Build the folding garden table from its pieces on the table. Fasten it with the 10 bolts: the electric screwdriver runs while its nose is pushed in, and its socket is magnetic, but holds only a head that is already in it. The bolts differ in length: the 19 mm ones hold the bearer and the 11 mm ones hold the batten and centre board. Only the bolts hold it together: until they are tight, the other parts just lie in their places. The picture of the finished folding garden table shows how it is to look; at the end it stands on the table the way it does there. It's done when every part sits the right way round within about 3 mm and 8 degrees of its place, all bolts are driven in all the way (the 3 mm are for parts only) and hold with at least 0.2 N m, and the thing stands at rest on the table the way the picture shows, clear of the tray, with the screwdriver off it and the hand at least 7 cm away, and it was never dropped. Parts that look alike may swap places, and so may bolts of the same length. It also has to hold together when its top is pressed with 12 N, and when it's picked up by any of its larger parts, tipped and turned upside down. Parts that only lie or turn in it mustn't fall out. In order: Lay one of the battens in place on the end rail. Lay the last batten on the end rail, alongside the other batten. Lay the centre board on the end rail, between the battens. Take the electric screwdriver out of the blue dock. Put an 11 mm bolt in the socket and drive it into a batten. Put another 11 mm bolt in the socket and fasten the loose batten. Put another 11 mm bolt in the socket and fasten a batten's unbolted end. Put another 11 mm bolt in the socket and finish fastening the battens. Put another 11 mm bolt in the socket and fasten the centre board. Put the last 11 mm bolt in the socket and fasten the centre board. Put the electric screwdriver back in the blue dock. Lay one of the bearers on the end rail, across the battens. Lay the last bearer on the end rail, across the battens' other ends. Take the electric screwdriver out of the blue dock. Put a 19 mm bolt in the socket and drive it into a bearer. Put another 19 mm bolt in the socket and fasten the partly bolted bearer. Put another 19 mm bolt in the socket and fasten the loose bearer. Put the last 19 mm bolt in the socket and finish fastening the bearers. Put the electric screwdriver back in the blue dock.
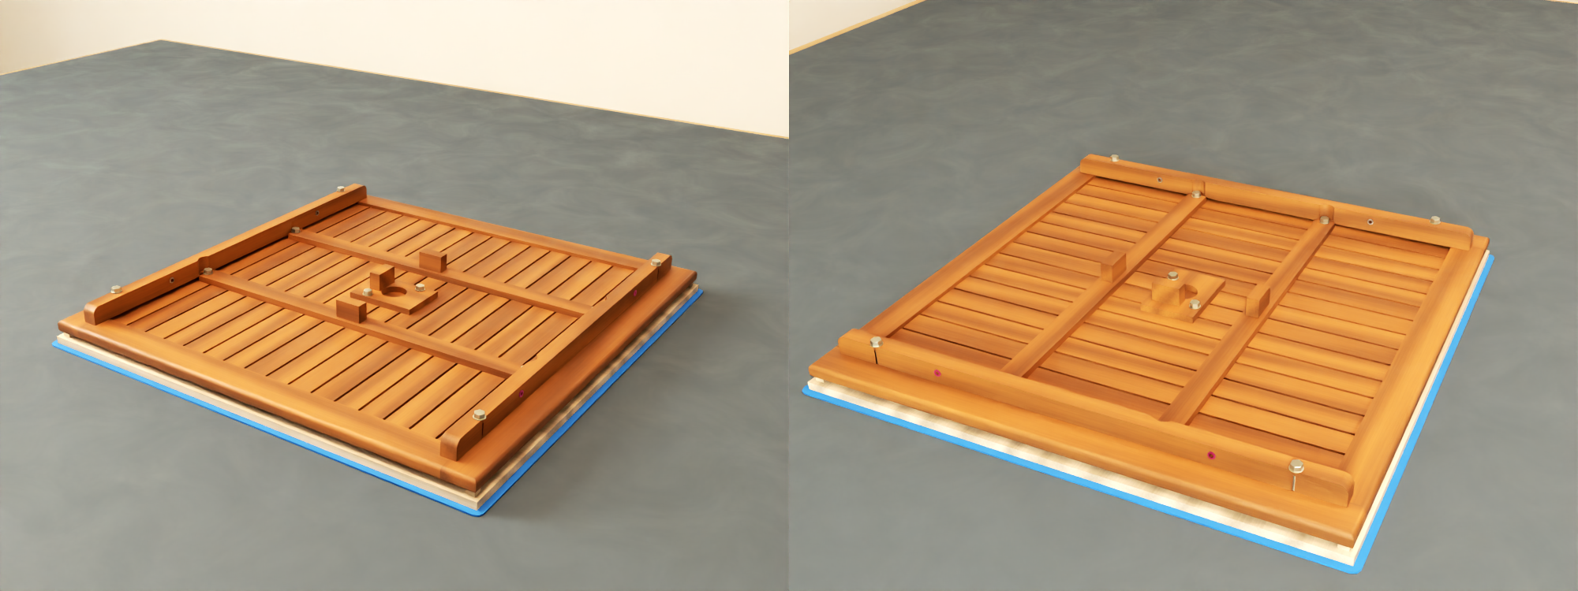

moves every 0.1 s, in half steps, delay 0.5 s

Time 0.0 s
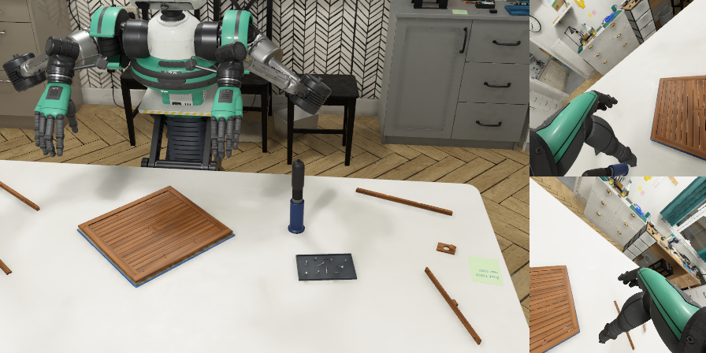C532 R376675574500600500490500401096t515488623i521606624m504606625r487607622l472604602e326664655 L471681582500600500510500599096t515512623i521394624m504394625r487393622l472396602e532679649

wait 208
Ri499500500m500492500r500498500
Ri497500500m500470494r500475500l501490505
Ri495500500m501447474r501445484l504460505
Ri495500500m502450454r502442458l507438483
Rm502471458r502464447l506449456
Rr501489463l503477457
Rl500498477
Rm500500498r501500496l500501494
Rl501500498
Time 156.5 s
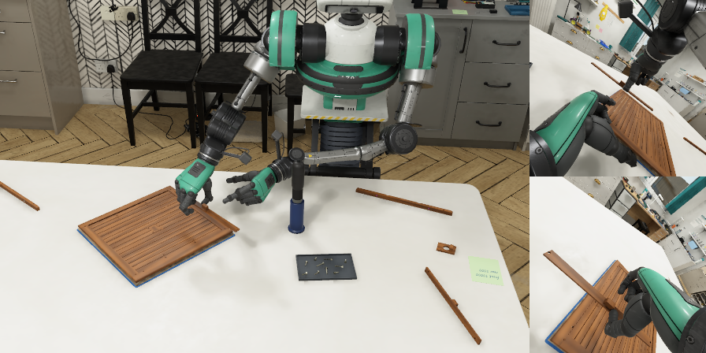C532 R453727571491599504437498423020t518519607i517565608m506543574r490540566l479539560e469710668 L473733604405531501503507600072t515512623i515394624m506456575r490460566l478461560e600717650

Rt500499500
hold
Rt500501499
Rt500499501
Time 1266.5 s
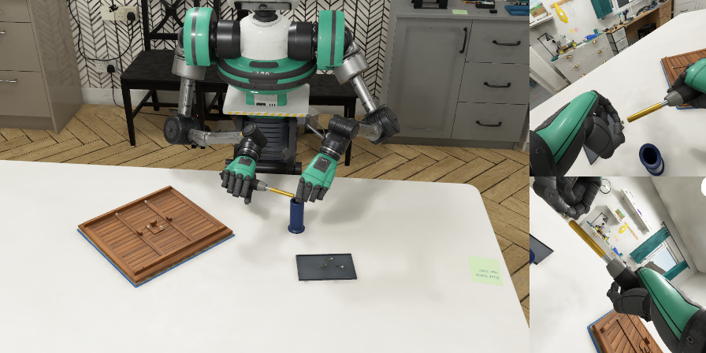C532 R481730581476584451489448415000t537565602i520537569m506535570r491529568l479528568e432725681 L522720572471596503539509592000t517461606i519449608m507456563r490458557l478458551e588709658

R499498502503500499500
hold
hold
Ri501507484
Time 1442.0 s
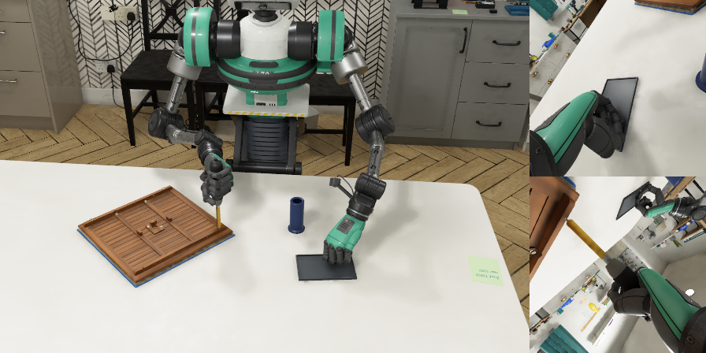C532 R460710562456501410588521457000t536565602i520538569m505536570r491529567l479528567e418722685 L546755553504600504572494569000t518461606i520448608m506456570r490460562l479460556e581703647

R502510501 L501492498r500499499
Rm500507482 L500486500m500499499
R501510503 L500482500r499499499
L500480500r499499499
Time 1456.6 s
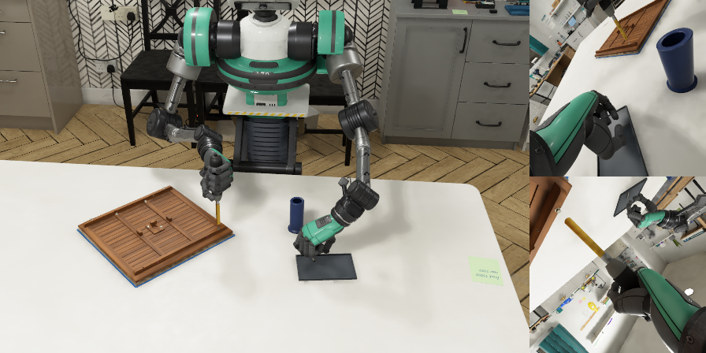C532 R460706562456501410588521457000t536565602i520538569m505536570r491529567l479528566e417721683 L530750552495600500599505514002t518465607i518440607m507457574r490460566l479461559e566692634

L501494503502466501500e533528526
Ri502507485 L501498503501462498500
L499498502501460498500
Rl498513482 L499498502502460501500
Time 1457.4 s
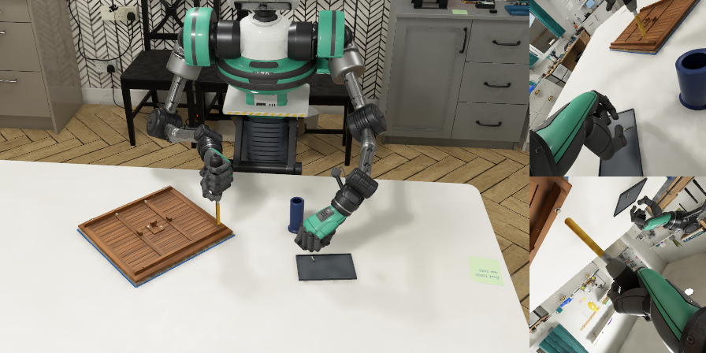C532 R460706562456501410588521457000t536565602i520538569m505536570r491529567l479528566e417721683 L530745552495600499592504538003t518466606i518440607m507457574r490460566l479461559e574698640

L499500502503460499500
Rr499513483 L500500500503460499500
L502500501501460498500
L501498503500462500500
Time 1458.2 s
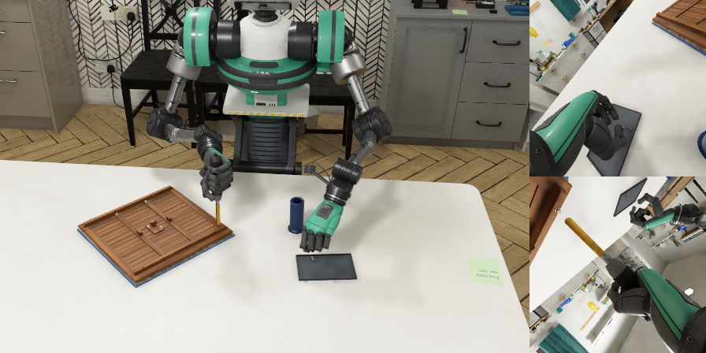C532 R460706562456501410588521457000t536565602i520538569m505536570r491530567l479528567e417721683 L530745553496600499561503579003t518466606i518440607m507457574r490460566l479461559e579706648

L499498502501462498500
Rr498513483 L499500502501460498500
Ri501508486 L499500502501460498500
L501500503501462498500
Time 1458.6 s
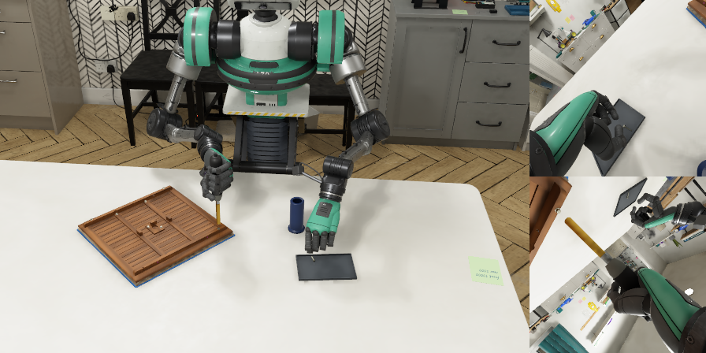C532 R460706562456501410588521457000t536565602i520538569m505536570r491530567l479528567e417721683 L530745553497600498535503594003t518466606i518440607m507457574r490460566l479461559e578709651

L499500502501462498500
L499500502501460498500
Rl497512482 L500500500501460498500
L502498501500462500500
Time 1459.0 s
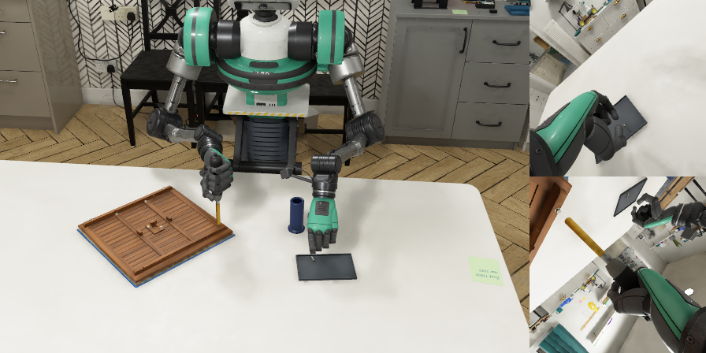C532 R460706562456501410588521457000t536565602i520538569m505536570r491530567l479528567e417721683 L530745553497600499512502599003t518466606i518440607m507457574r490460566l479461559e574711651

L502498501502462501500e474494488
L501498503503462499500
Rl498513482 L499500502501460498500e477486480
L499502502501460498500e484482477
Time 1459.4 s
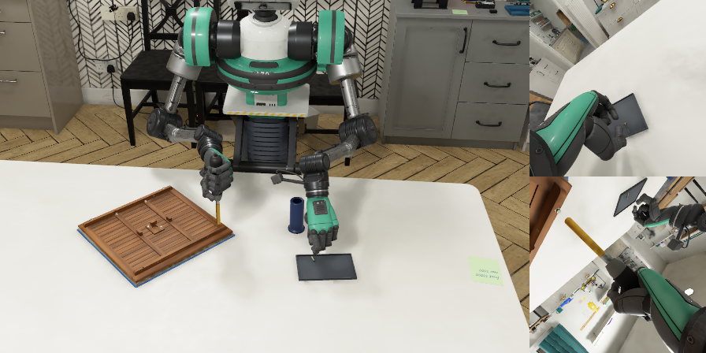C532 R460706562456501410588521457000t536565602i520538569m505536570r491530567l479528567e417721683 L530745553498600499480501598003t518466606i518440607m507457574r490460566l479461559e569712651

Rl498513481 L500500500501462498500
L499498502501462498500
L499498502501462498500
Ri500508486 L499498502501460498500
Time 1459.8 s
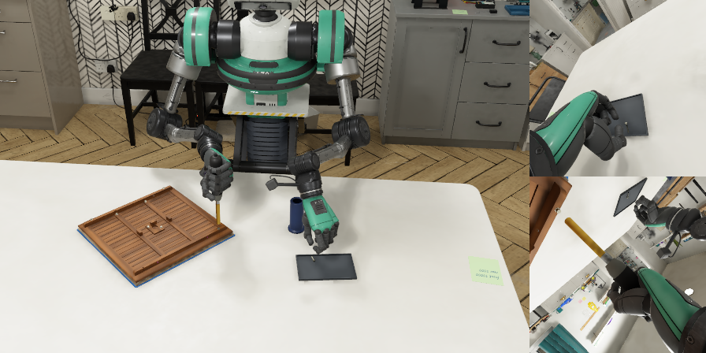C532 R460706562456501410588521457000t536565602i520538569m505536570r491530567l479528567e417721683 L530745553498600499458500591003t518466606i518440607m507457574r490460566l479461559e563711649

Rt497507495 L500500500503460499500
L499500502502462501500
L501500503500462500500
Rt498506496 L502500504501462498500
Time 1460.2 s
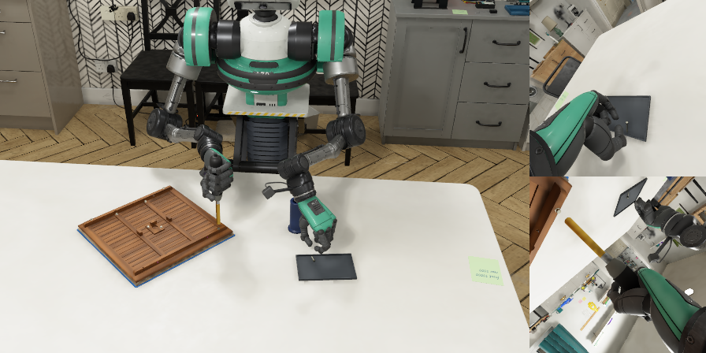C532 R460706562456501410588521457000t536565602i520538569m505536570r491530567l479528567e417721683 L530745553499600499432500574003t518466606i518440607m507457574r490460566l479461559e558708645

L501498503501464498500
L499498502500474500500
Ri501508486 L499500502500484500500
L502498501500492500500
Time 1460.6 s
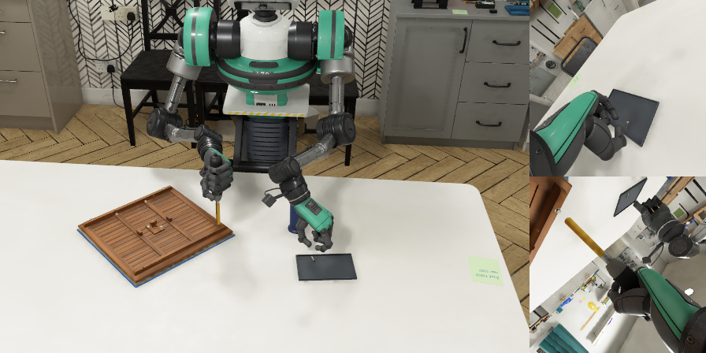C532 R460706562456501410588521457000t536566602i520538569m505536570r491530567l479528567e417721683 L530745553499600500417499555003t518466606i518440607m507457574r490460566l479461559e551705642

Rt498506497
L500498500
hold
hold
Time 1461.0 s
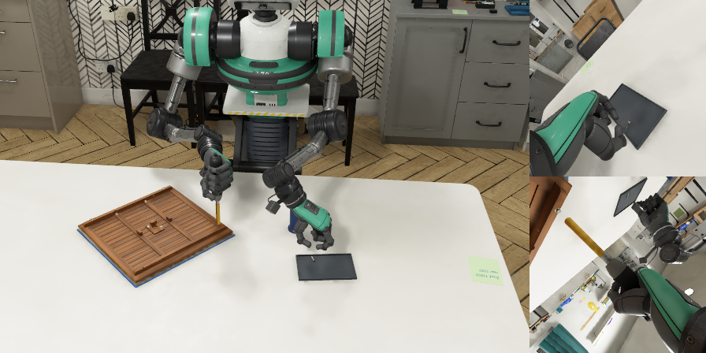C532 R460706562456501410588521457000t536566601i520538569m505536570r491530567l479528567e417721683 L530745554499600500405499531003t518466606i518440607m507457574r490460566l479461559e544700639

hold
hold
Rl499513481
hold
hold
Rl498513481
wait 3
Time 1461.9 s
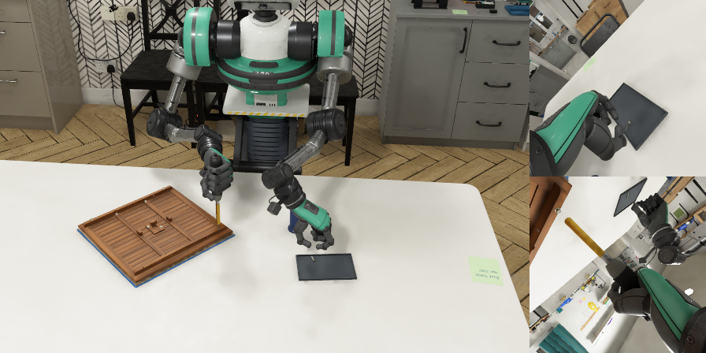C532 R460706562456501410588521457000t536565602i520538569m505536570r491530567l479528566e417721683 L530745554499600500404499528003t518466606i518440607m507457574r490460566l479461559e543699638

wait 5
Ri501508487
Rl497512481
hold
hold
Rl498513481
hold
hold
hold
Rt499507496
Rl498513481
hold
hold
Rt498507495
hold
hold
Rr498513483
hold
hold
hold
L502500501t500501500i500499500
L502504501
L502510501499502497500
L500520500499504494500
Rt497507496 L500526500497504493500
L501528498499504494500e502500501
L501526498499504494500
L503522499
L500518500498502499500e504498498
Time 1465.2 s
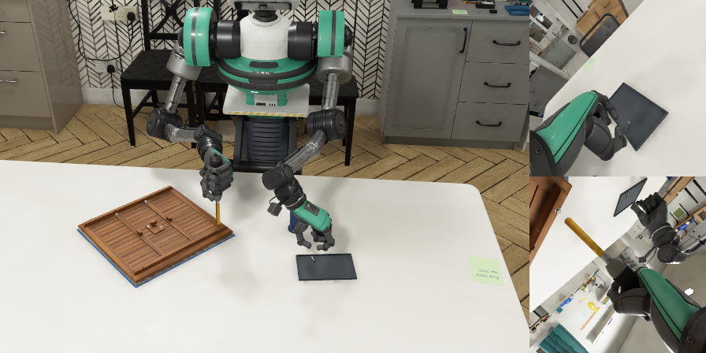C532 R460706562456501410588521457000t536565601i520538569m505536570r491530567l479528567e417721683 L530746554500600500404500528004t518467606i518439608m507456574r490460566l479461559e544699638

Ri500508486 L500512500
L500510500
L500508500
L501504498
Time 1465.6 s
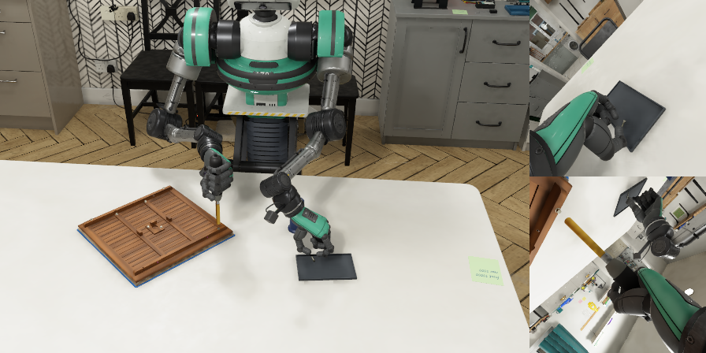C532 R460706562456501410588521457000t536565602i520538569m505536570r491530567l479528567e417721683 L531752553504600499405504531004t518467606i518439608m507456574r490460566l479461559e543699638

L500506500
Ri501507486 L500506500
hold
hold
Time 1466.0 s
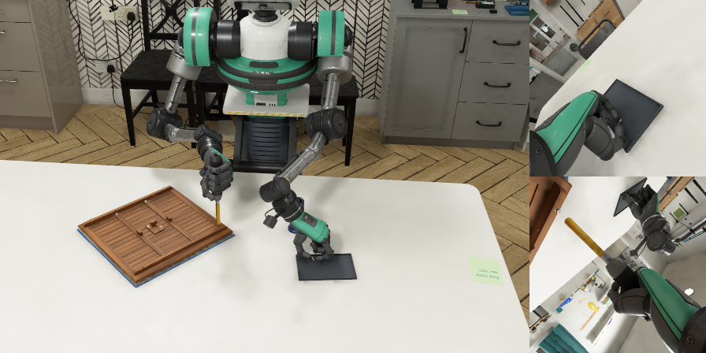C532 R460706562456501410588521457000t536565602i520538569m505536570r491530567l479528567e417721683 L531755553505600498405505532004t518467606i518439608m507456574r490460566l479461559e543699638

hold
Rt498507496 Lt500501501
hold
Ri501507485
hold
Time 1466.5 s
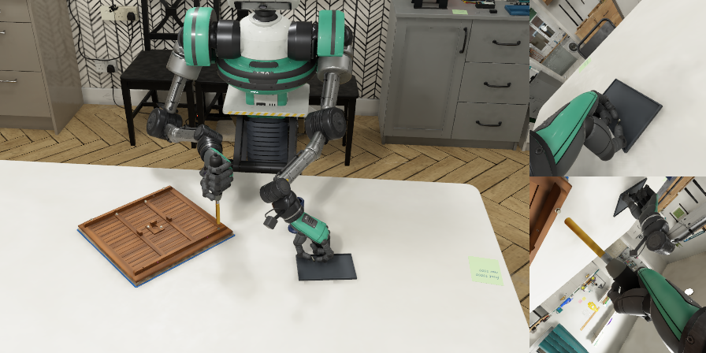C532 R460706562456501410588520457000t536565602i520538569m505536570r491530567l479528566e417721683 L531755553504600498405504532004t517467606i518439608m507456574r490460566l479461559e543699638

Lt500496501i500505501
Li500505500
Lt500496500i500505500
Li501505500
L503506502i501505500
Lt500499500
Lt500498501
Lt500501500
Lt500499499i500503499m500500498r500500498l500500499
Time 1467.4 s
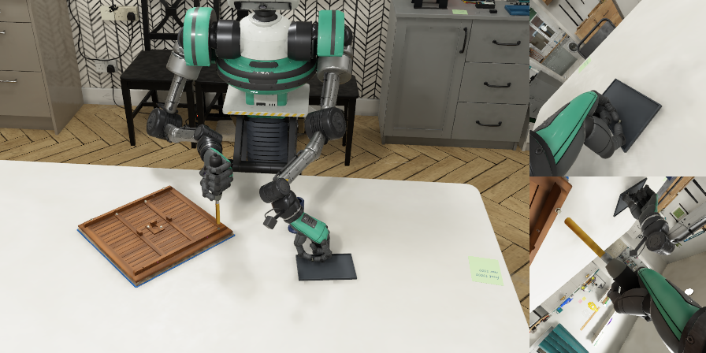C532 R460706562456501410588520457000t536565602i520538569m505536570r491530567l479528566e417721683 L530755553504600498405505532000t518463606i519444608m507456574r490460566l479461559e543699638

Li500503498m500500497r500500497l501500497
Lt501497499i501504499m500500497
Li501503499m500500497r500500497l501499497
Lm500500497r500500497
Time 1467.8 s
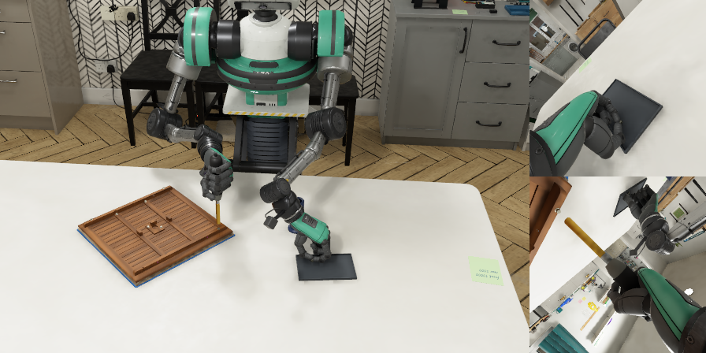C532 R460706562456501410588521457000t536565602i520538569m505536570r491530567l479528566e417721683 L531755553505600498405505531000t517462606i519448608m507456574r490460566l479461559e543699638

Rt499507496 Li500503498m500500497l500500498
Ri502507484 Lt500497499m500500497r500500497l500500498
Lm500500497
Lm500500497r500499498l500499498
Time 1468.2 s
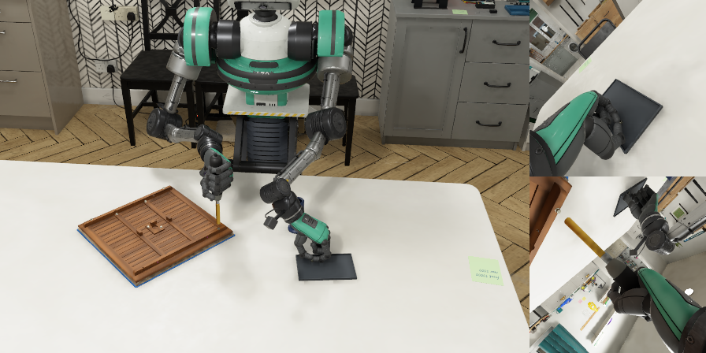C532 R460706562456501410588521457000t536565602i520538569m505536570r491530567l479528566e417721683 L531755553505600498405505531000t517462605i519449607m507456571r490460563l479461557e543699638

Ri501507485 L501504503r500499498
Lm500499498
Rt498508495 L501502503r500499499l500499499
L501498503
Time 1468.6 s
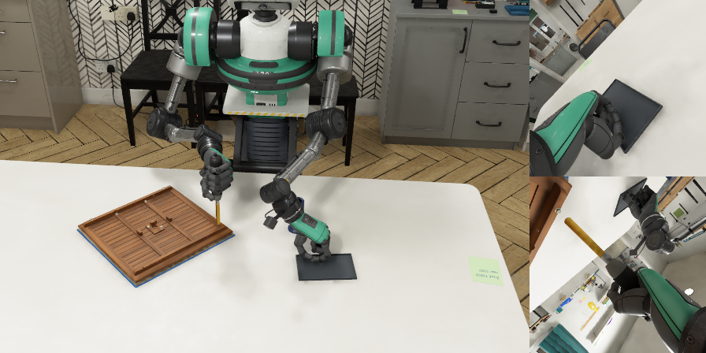C532 R460706562456501410588521457000t536565602i520538569m505536570r491530567l479528566e417721683 L531755553505600498405505532000t518462605i520449607m507456568r490460560l479460554e543699638

L501494503r500499499
L501490503r500499499
Ri500507485m500507481 L501486503i501504498
Rt497508495 L502482501
L500478500
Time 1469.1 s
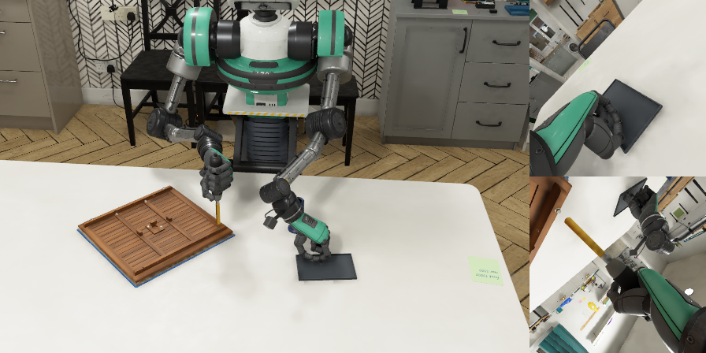C532 R460706562456501410588521457000t537565602i520537569m505536570r491530567l479528566e417721683 L531755553505600498405505532000t518462605i519449607m507455564r490459558l478459552e543699638

L500480500
L500484500
L500490500
Ri501508486
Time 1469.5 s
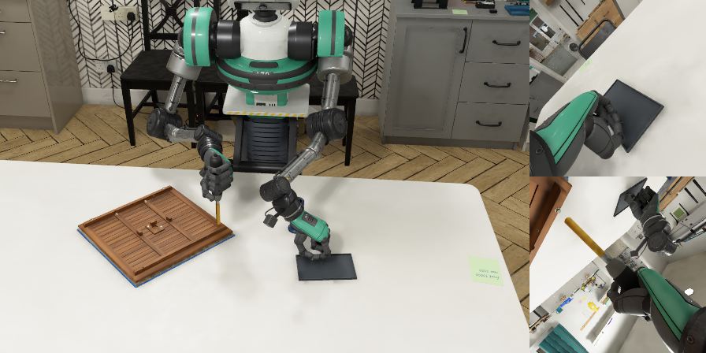C532 R460706562456501410588521457000t537565602i520537569m505536570r491530567l479528566e417721683 L531754553505600498405505531000t518462605i520449607m507455564r490458557l478458551e544699638

hold
hold
hold
Rr499513484
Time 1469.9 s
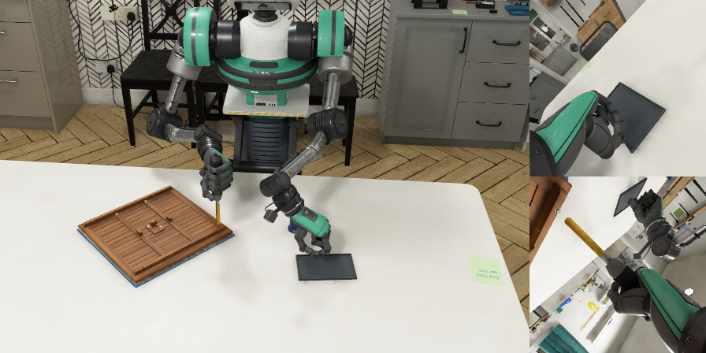C532 R460706562456501410588521457000t536565602i520537569m505536570r491530567l479528566e417721683 L531750553505600498405505532000t518462606i520449607m507455564r490458557l478458551e545699638

hold
hold
hold
Rt498508494
Ri500508486
hold
hold
Rr498512483
hold
Rt497507496
Ri501508486
hold
hold
Rt498507496l498513482
Lt501497499
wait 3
Rm500507482
R501494503 L501496503
